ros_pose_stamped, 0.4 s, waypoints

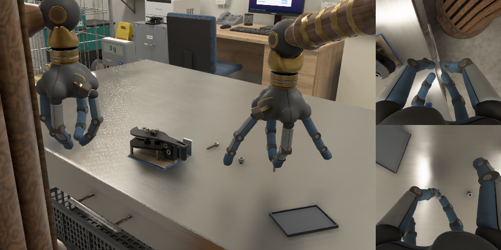R 477 -456 59, 0 0 -100, 97 25 0, 11, tips 0 -15 179, 115 0 177, 0 16 180, -127 0 173. L 404 15 108, 0 0 -100, -100 3 0, 29, tips 0 24 179, 24 0 179, 0 -24 179, -23 1 179. Base. Camera -404 -375 488, 92 14 -37, 15 -99 1
right_pose: {position: {x: 0.4769, y: -0.4564, z: 0.0592}, orientation: {x: -0.611, y: -0.791, z: 0.000, w: 0.001}}
right_gripper: {position: 0.0114}
right_thumb: {thumb_x: 0.0000, thumb_y: -0.0151, thumb_z: 0.1787}
right_index: {index_x: 0.1151, index_y: 0.0000, index_z: 0.1772}
right_middle: {middle_x: 0.0003, middle_y: 0.0159, middle_z: 0.1795}
right_ring: {ring_x: -0.1267, ring_y: -0.0001, ring_z: 0.1726}
left_pose: {position: {x: 0.4043, y: 0.0154, z: 0.1081}, orientation: {x: 0.697, y: -0.717, z: -0.001, w: 0.000}}
left_gripper: {position: 0.0286}
left_thumb: {thumb_x: 0.0000, thumb_y: 0.0241, thumb_z: 0.1791}
left_index: {index_x: 0.0239, index_y: 0.0004, index_z: 0.1786}
left_middle: {middle_x: 0.0000, middle_y: -0.0241, middle_z: 0.1789}
left_ring: {ring_x: -0.0234, ring_y: 0.0005, ring_z: 0.1790}
base: {forward: 0.0000, left: 0.0000, turn_left: 0.000}

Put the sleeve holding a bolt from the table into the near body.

right_pose: {position: {x: 0.4888, y: -0.4179, z: 0.1271}, orientation: {x: -0.560, y: -0.828, z: -0.001, w: 0.001}}
right_gripper: {position: 0.0000}
right_thumb: {thumb_x: 0.0000, thumb_y: -0.0094, thumb_z: 0.1751}
right_index: {index_x: 0.1159, index_y: 0.0000, index_z: 0.1768}
right_middle: {middle_x: 0.0007, middle_y: 0.0065, middle_z: 0.1749}
right_ring: {ring_x: -0.1303, ring_y: -0.0001, ring_z: 0.1704}
left_pose: {position: {x: 0.4042, y: 0.0153, z: 0.1081}, orientation: {x: 0.697, y: -0.717, z: -0.001, w: 0.000}}
left_gripper: {position: 0.0283}
left_thumb: {thumb_x: 0.0000, thumb_y: 0.0240, thumb_z: 0.1792}
left_index: {index_x: 0.0243, index_y: 0.0003, index_z: 0.1788}
left_middle: {middle_x: 0.0000, middle_y: -0.0239, middle_z: 0.1792}
left_ring: {ring_x: -0.0238, ring_y: 0.0004, ring_z: 0.1792}
